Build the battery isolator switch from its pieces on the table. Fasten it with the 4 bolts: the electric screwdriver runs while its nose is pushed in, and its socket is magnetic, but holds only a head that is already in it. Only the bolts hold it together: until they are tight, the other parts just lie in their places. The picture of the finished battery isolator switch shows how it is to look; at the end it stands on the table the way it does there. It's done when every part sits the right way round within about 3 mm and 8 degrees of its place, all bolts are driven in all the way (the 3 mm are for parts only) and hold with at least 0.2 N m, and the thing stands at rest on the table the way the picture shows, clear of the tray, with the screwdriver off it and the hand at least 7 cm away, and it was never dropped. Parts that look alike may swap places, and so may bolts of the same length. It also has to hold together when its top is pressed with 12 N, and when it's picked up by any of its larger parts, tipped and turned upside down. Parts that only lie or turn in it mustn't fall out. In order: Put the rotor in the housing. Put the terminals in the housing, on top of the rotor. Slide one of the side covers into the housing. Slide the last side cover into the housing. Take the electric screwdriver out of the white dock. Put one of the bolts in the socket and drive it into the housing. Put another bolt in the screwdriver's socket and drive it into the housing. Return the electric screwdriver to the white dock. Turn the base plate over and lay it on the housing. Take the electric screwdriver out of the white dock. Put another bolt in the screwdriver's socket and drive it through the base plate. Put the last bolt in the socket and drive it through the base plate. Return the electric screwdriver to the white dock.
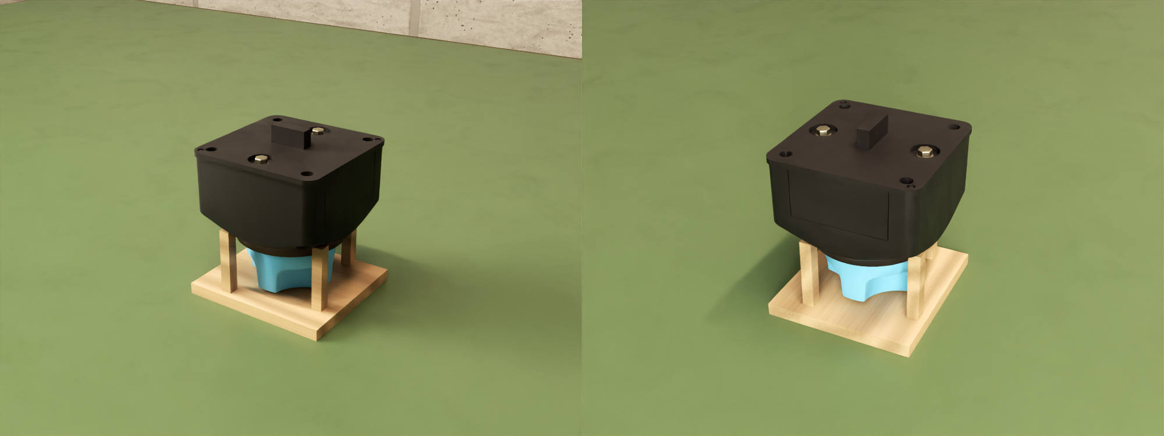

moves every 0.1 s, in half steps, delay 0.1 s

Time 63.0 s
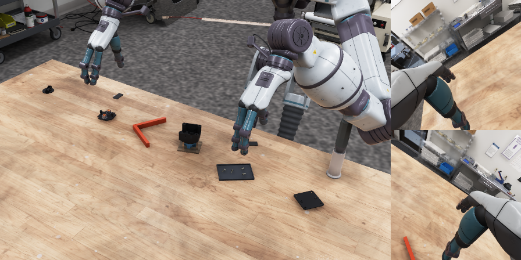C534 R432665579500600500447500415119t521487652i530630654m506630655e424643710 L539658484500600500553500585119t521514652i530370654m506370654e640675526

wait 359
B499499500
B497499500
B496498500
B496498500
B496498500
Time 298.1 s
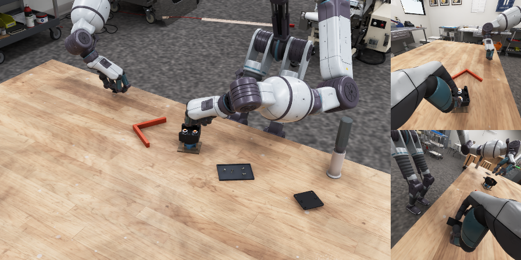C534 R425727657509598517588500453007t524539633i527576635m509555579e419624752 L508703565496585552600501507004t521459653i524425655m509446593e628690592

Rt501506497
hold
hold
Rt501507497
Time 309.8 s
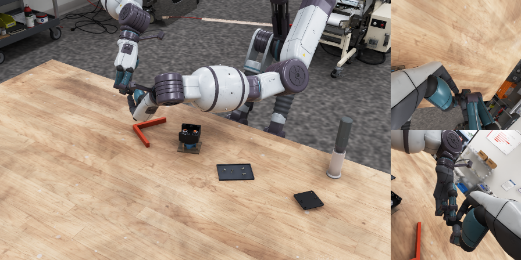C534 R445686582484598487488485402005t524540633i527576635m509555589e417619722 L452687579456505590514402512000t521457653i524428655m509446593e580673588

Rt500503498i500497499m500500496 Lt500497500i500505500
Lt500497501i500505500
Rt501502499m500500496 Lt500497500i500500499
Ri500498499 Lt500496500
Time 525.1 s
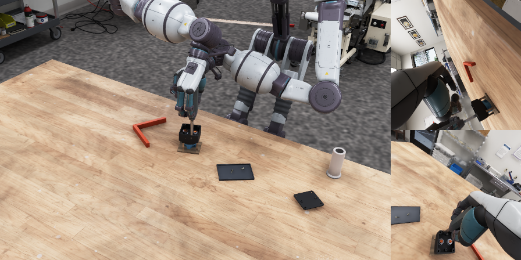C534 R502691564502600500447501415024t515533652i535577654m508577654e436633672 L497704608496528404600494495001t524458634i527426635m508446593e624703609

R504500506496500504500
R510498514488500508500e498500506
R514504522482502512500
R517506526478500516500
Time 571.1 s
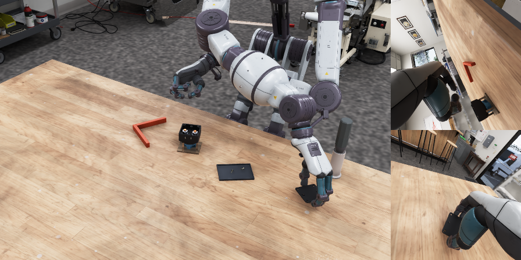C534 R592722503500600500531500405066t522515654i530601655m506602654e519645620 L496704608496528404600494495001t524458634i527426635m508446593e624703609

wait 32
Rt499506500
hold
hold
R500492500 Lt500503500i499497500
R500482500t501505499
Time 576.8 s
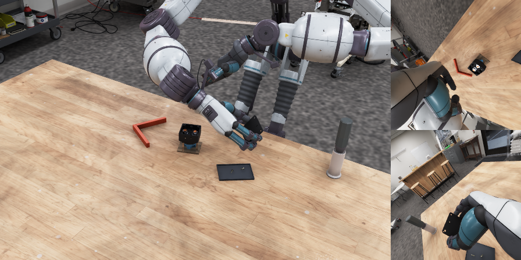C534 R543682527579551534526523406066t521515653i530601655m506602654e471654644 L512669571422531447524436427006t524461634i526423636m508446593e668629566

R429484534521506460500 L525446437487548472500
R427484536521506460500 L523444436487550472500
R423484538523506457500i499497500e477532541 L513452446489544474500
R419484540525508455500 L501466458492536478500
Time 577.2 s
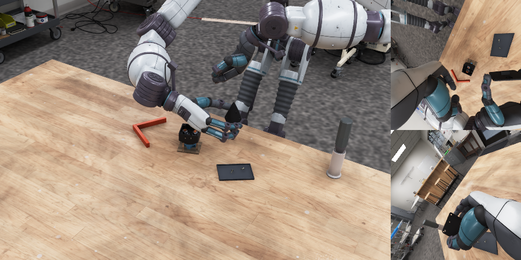C534 R528677534591522535529528408066t521515653i530601655m506602654e467661651 L517659560414543471487428432006t524461634i526423636m508446593e669614564

R417486542527508453500 L487484470494526484500
R419482542525506453500 L476494479496516490500
R425484540523506455500 L468506489
R431484535523506457500e489530542 L466512495
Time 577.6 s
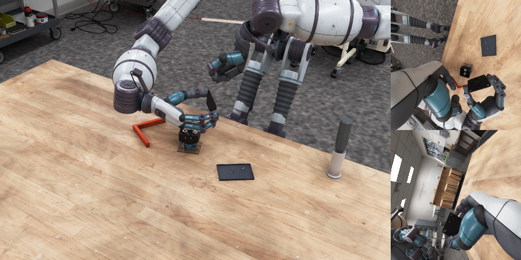C534 R511671542594487531534534412066t521516653i529601655m506602654e463668661 L514656555415550484470428438006t524461634i526423636m508446593e661611561

R439486533521506462500 L470514499
R449486529517504468500 L476510499
R462492523512502478500 L484508498
R478494512508502486500 L492506500
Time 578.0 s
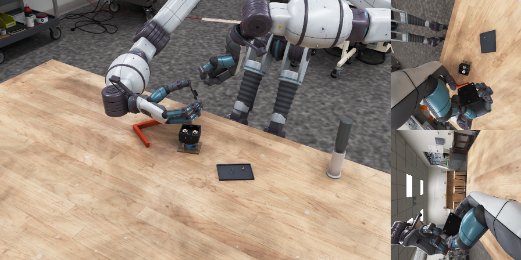C534 R499667548589460523539537416066t521516653i529601655m506602654e461674670 L508658555415550483469428438006t524461634i526423636m508446593e654612559

R490498504 L498504498
hold
R500502500500498498500
R500502500
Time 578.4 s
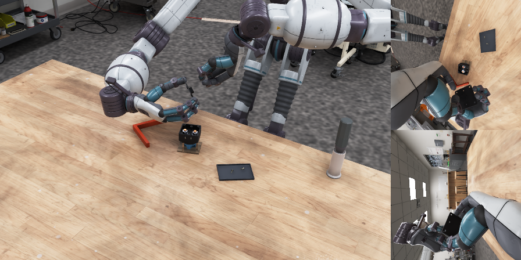C534 R497666549587456522540537416066t521516653i529601655m506602654e460676672 L507659554415550483470428438006t524461634i526423636m508446593e653613559

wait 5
Ri501497500
hold
hold
hold
hold
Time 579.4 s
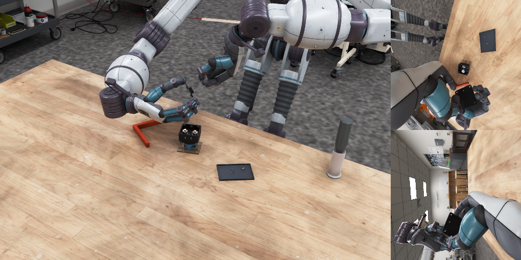C534 R497667549587455522541537416066t521516653i530601655m506602654e461676672 L507659554415550483470428438006t524461634i526423636m508446593e653613559

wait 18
Rt501505500
hold
hold
hold
hold
hold
hold
Ri499496500 L496502498
L494506496
L488514492
L482520486e480502496
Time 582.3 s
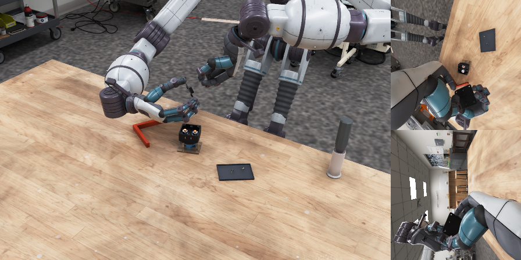C534 R497667549587455522541537416066t522516653i530601655m506602654e461676672 L507659554415550483470428438006t524461634i526423636m508446593e653613559

L478522486
L478518488
Rt500505500 L482516494
L484510496
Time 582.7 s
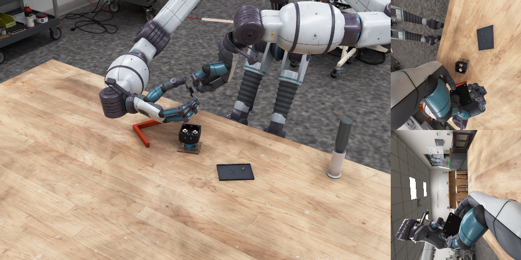C534 R497666549587455522541537416066t522516653i529601655m506602654e461675672 L503663552415550483470428438006t524461634i526423636m508446593e649614558

L488506496
L492504496
L496502498
L498502500
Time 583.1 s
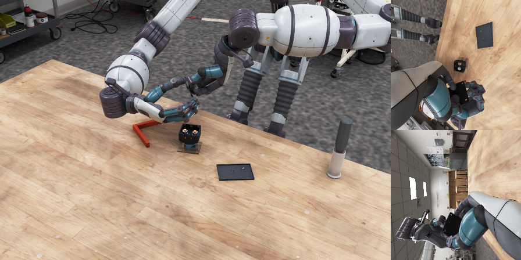C534 R497667549587455522541537416066t522515653i529601655m506602654e461675672 L500665551415550483470428438006t524461634i526423636m508446593e646615558

hold
hold
hold
hold
Lt500498500i500502500
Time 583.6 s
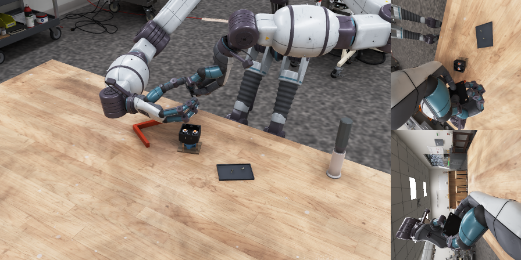C534 R497667549587455522541537416066t521515653i529601655m506602654e461675672 L499665551415550483470428438006t524461634i526423636m508446593e646615558

Lt500494500i500505500
hold
Li501505500
Lt500497500i501505500
Rt499505500 Lt500497500i501505500
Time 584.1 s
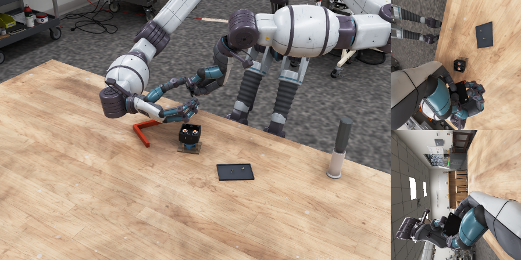C534 R497667549587455522541537416066t521515653i529601655m506602654e461675672 L499665551415550483470428438000t524455634i527428636m508446593e646615558

Lt500497500i500505500
Lt500500499i500500499
Lt500499498i500503498m500500499
Lt501496497i501505497m500500496
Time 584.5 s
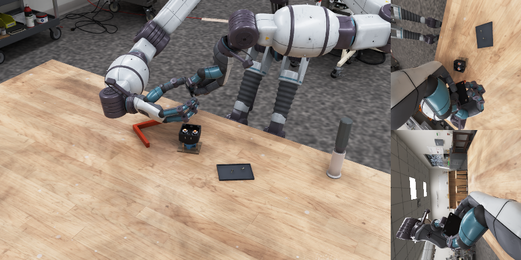C534 R497667549587455522541537416066t521515653i529601655m506602654e461675672 L500666551415550483470428438000t524454634i527431636m508446593e646615558

Rt500505500 Lt501494497i501507497
Lm500500496
Lt501494498i501507497m500500496
Lm500500496
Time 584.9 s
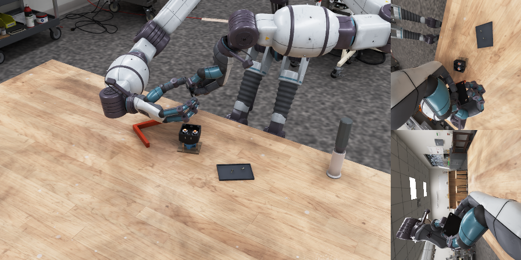C534 R497667549587455522541537416065t521516654i529601655m506602654e461675672 L499666551415550483470428438000t524453632i527432636m508446588e646615558

Lm500500496
Lm501500496
Lm501500496
Rt500503500i500498500m500499500 Lm500500496
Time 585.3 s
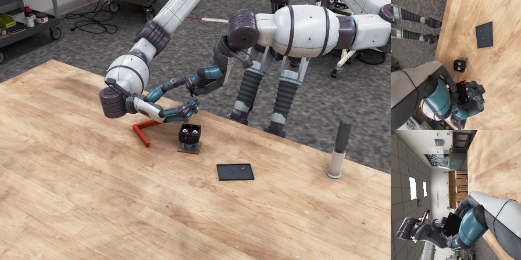C534 R497667549587455522541537416065t521516654i529601655m506602654e461675672 L500666551415550483470428438000t524452633i527432636m509446583e646615558

Rt500501500i500499500m500499500 Lm500499497
Rt500499500i500501500m500501500 Lm500499498
Lm500499498
Rt500499500i500501500m500502500 Lm500499499
Rt500499500i500501500m500502500
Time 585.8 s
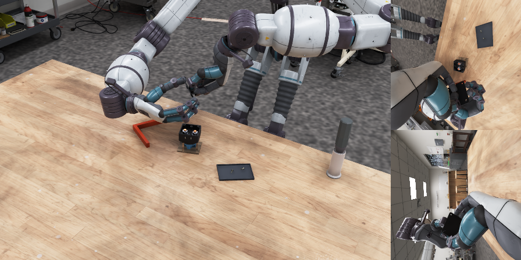C534 R497667549587455522541537416068t521514654i530602655m506602654e461675672 L499665551415550483470428438000t524452633i527432636m509445579e646615558

Rt500495500i500505500m500504500
Rt500492500i500508500m500507500 Li502507496
hold
hold
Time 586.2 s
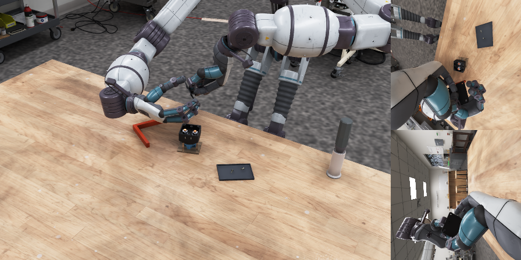C534 R497667549587455522541537416076t521510654i530606655m506606654e461676672 L499665551415550483470428438000t524453633i527432636m509444579e646615558

hold
hold
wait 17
R498500500 L502498500
R492504498 L506496502
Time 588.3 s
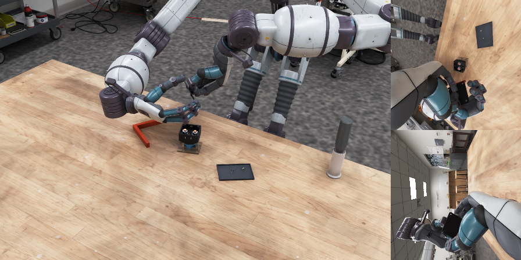C534 R497667549587455522541537416084t521506654i530610655m506610654e461675672 L499665551415550483470428438000t524453633i528432636m509444579e646615558

R482508496 L510494504500500498500
R470514495498500502500 L514496508502498496500
R456518495496500506500 L516502514508492490500
R440520497490496512500 L512514522514486480500
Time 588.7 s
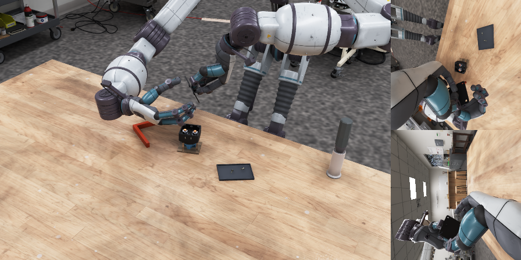C534 R492669548587456523540537416084t521506654i530610655m506610654e461674670 L502665552416552483469429437000t524453633i528432636m509444579e647615558

R432522503482492522500 L505524528519482472500e458484491
R428518514475490533500 L493538532525478463500
R428516522469488539500e479424456 L483548534529474459500
R425508528465484545500 L479554536531470455500
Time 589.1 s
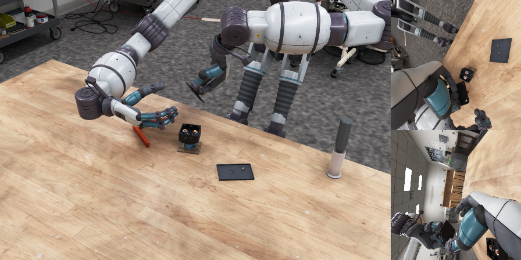C534 R479674550592475531538532413084t521506654i530610655m506610654e460665662 L503671558432571481466446423000t524453633i528432636m509444579e640613556

R423506532461484549500 L479556536531468453500
R425508536461482551500 L479560536533468451500e398514502
R425508536461482551500 L477560535533470453500
R423506536459482553500 L477556533531472455500
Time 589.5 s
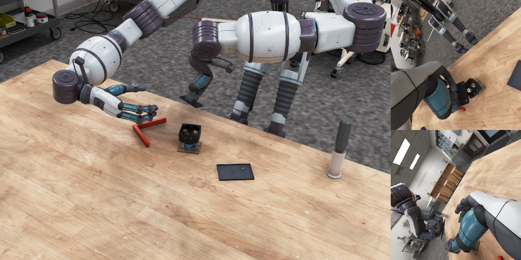C534 R465677557590510542539523411084t521506654i530610655m506610654e455650656 L501683564459590487471473408000t524453633i528432636m509444579e620615556

R425508536459482553500 L479558532527472457500
R425508536461484551500 L481558528525474461500e422532518
R427508538461484549500e443476563 L485558526521478468500
R427510540461484549500 L490548516516486478500
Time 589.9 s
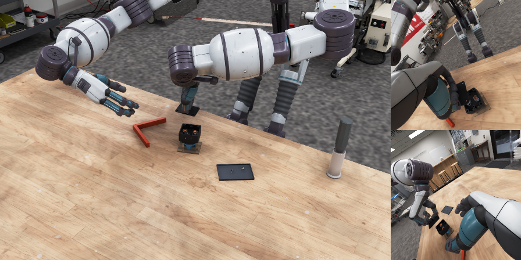C534 R447681565571558541544511411084t521506654i530610655m506610654e446643662 L497696572492600504488503401000t524453633i529432636m509444579e602621559

R431508541461484549500 L494536510508492488500
R435512541463484547500 L500526504
R437514541463486547500 L500516502
R433516543463486547500
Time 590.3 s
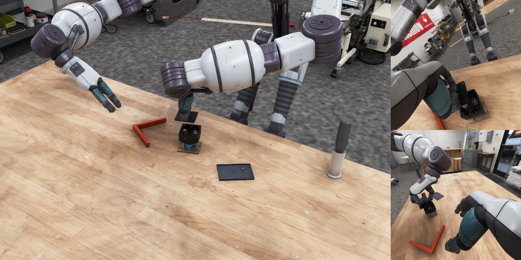C534 R431685572541587528552503414084t521506654i530610655m506610654e434641679 L497703575500600509494509401000t524453633i529432636m509444579e595627561

R431520545463486545500e462502601 L500502500500500500500
R437518537467486541500 L500500500
R451514529473488535500
R468510519481492524500 Lt502495498
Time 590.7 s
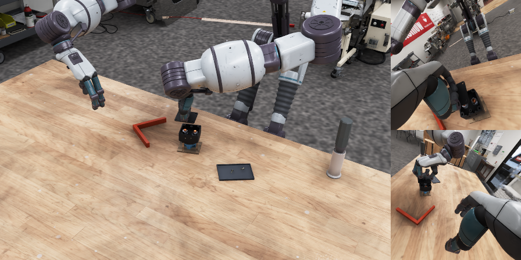C534 R418689579513599509558500419084t521506654i530610655m506610654e427641698 L496704575500600509494509401000t524453633i529432636m509444579e595627562

R480506510486496514500
hold
hold
Li500506496
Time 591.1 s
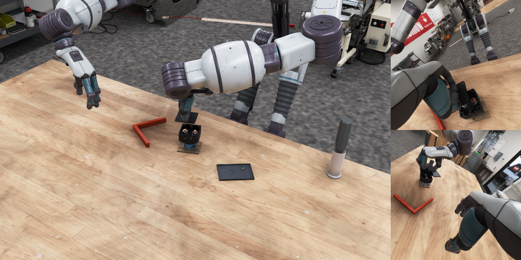C534 R413690581500600499562499421084t521506654i530610655m506610654e425642706 L497704574500600509494509401000t525453633i529433636m509444579e595627562

hold
hold
Lt501494497
hold
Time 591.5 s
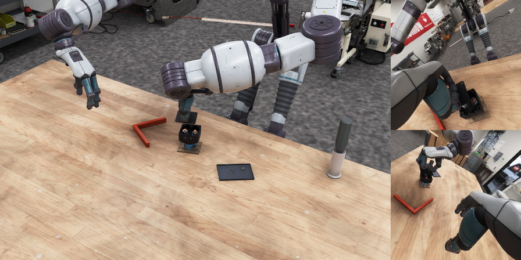C534 R413690581500600499562499421084t521506654i530610655m506610654e425642706 L497704574500600509494509401000t525453633i527432635m509444579e595627562

hold
hold
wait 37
Lt500494497
hold
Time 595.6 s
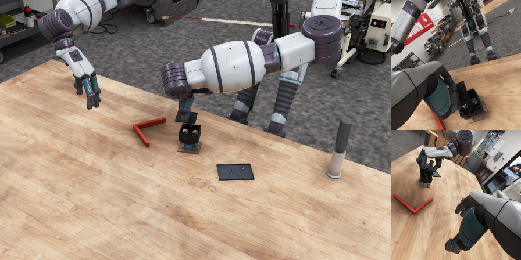C534 R413690581500600499561499421084t521506654i530610655m506610654e425642706 L497704574500600509494509401000t525453633i527432635m509444579e595627562

hold
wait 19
L502502498
L504506496500500498500
L508512492498502498500
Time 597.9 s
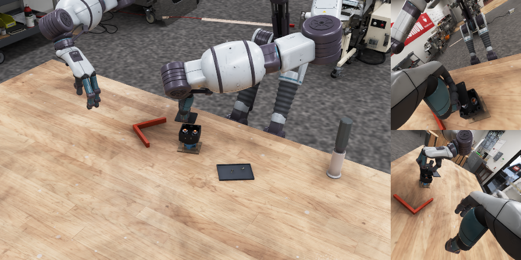C534 R413690581500600499561499421084t521506654i530610655m506610654e425642706 L497704574500600509494509401000t524453633i527432636m509444579e595627562

L510522490498504496500
L512526488496504496500
L510526490496504498500
L508522492498504498500e496502502
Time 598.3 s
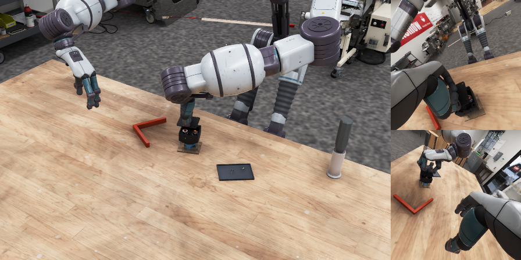C534 R413690581500600499561499421084t521506654i530610655m506610654e425642706 L498707573502600508492508401000t524453633i527432636m509444579e595629562

L504522496
L500516500
L500510502
L500504500
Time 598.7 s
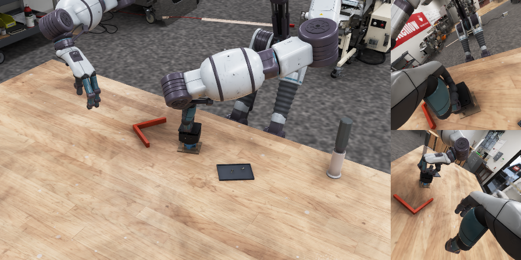C534 R413690581500600499561499421084t521506654i530610655m506610654e425642706 L500712571504600507490507401000t524453633i527432636m509444579e594630563

L500502500
hold
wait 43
L500500500500498500500
L500500500502496500500
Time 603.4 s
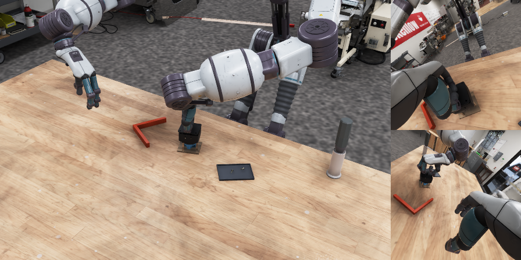C534 R413690581500600499561499421084t521506654i530610655m506610654e425642706 L500713571504600506490507401000t524453633i527432636m509444579e594630563

L500500498502494500500
L500502498504494500500
hold
L500502500502498500500
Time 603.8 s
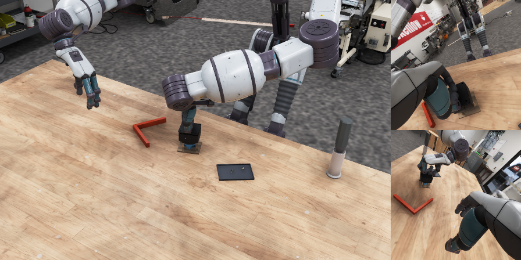C534 R413690581500600499561499421084t521506654i530610655m506610654e425642706 L500713571504600508494508401000t524453633i527432636m509444579e594631563

hold
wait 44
L502502500
hold
L500504500502498500500
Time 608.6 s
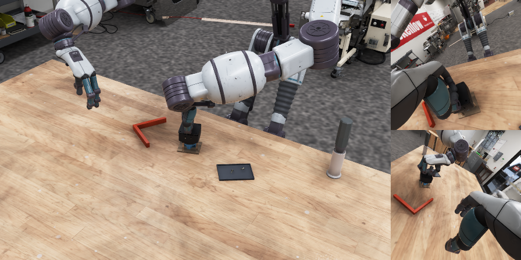C534 R413690581500600499561499421084t521506654i530610655m506610654e425642706 L500713571504600509495509401000t524453633i527432636m509444579e595631563

hold
L500502498500496500500
hold
L500498498500500500500
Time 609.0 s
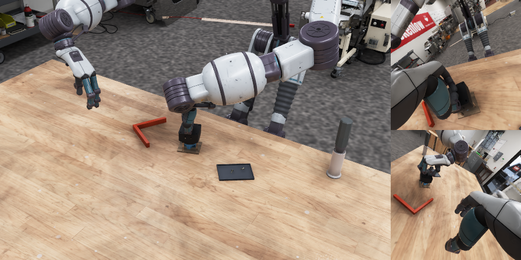C534 R413690581500600499561499421084t521506654i530610655m506610654e425642706 L500714571504599510496510401000t524453633i527432636m509444579e595632563

L502498500500504500500
L502500500500506500500
hold
L498502502500500500500
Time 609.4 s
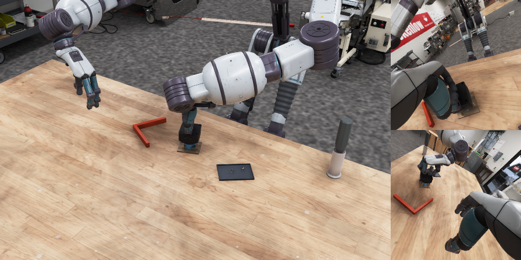C534 R413690581500600499561499421084t521506654i530610655m506610654e425642706 L500714571504599509495510401000t524453633i527432636m509444579e595632563

L498502502500496500500
L498500502500494500500
hold
L500500500500500500500
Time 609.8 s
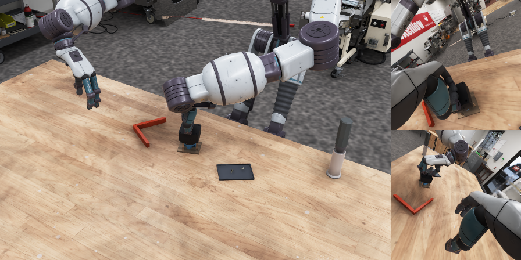C534 R413690581500600499561499421084t521506654i530610655m506610654e425642706 L500714571504599510496510401000t524453633i527432635m509444579e595632563

L500502498500502500500
L500502498500502500500
L500500500500502500500
L500500500
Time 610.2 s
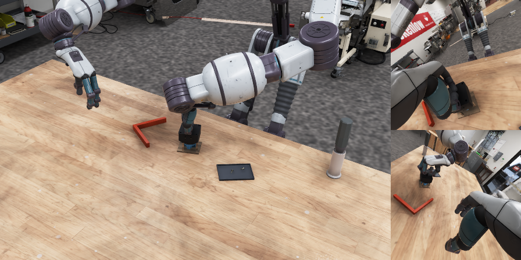C534 R413690581500600499561499421084t521506654i530610655m506610654e425642706 L500714571503599510496510401000t524453633i527432635m509444579e595632563

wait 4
Lt500495498
Lt500498499i500503498
Lt500501500i500499500
L500498500
Lt500501500i500499500
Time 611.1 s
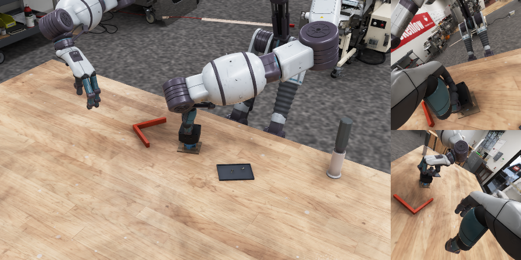C534 R413690581500600499561499421084t521506654i530610655m506610654e425642706 L500714571504599509495510401000t524454633i527431636m509444579e595632563

Lt500502500i500498500m500500501
Lt500505500i499494500m500501507
Lt500507500i499492500m500502509
Lt500505500i499494500m500502509
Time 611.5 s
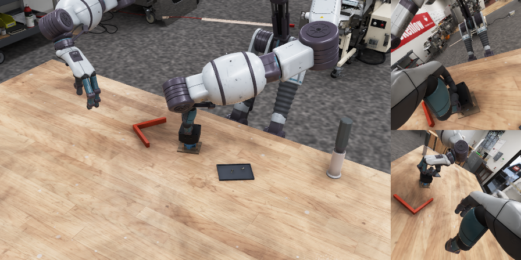C534 R413690581500600499561499421084t521506654i530610655m506610654e425642706 L500714571504599510495510401000t524457633i527428636m509445583e595632563

Lm500500507
Lt500499500i500501500m500500505
Lt500501500i500499500
hold
